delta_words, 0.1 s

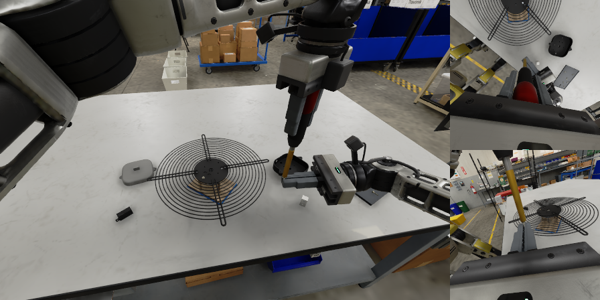R 143 344 298, -99 11 0, 0 0 100, 2. L 132 188 299, 1 100 1, 77 -1 64, 35. Base. Head 0 40. Camera 1230, 0 64 77, 100 0 0

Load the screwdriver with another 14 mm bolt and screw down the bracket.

R left 2 up 1 near 2 tipaway 0 close 1 L down 2 near 1 cw 15 close 10 B500500500 E499500
